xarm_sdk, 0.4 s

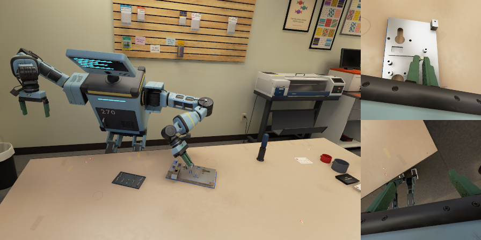R 415 -311 292, 0 0 -100, 0 -100 0, 110. L 410 513 77, 29 64 -72, 93 -35 6, 8. Base. Camera 1389 478 731, -92 -3 -38, -7 100 7
right.set_servo_cartesian([415.2, -311.0, 291.6, 179.9, -0.1, 0.0])
right.set_gripper_position(850)
left.set_servo_cartesian([409.7, 512.8, 76.8, 175.1, -44.0, 72.9])
left.set_gripper_position(64)
base.move(0.0, 0.0, 0.0)

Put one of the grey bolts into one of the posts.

right.set_servo_cartesian([415.4, -311.1, 291.5, 179.9, -0.1, 0.0])
left.set_servo_cartesian([410.7, 513.1, 70.4, 173.9, -44.0, 73.8])
left.set_gripper_position(42)
base.move(-0.1, 0.2, 0.0)
